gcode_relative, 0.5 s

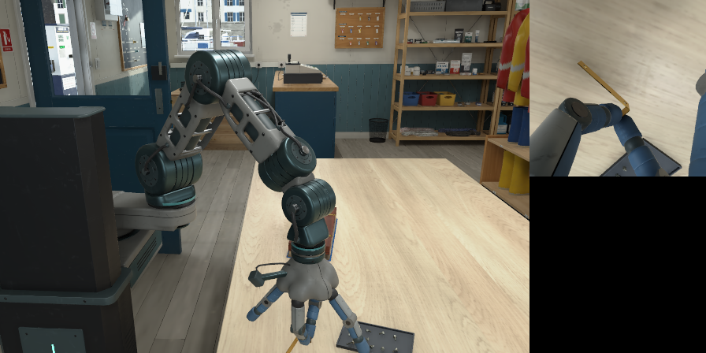R -181 -471 843, 0 -1 -100, 93 -38 0, 0, tips 0 -8 157, 114 0 147, 0 8 158, -106 0 151. Base. Camera -907 -449 1374, 95 7 -30, 7 -100 -1

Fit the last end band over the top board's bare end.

G91 G1 X91.2 Y0.4 Z7.3 A0.2 B-0.1 C-33.4 S0.5
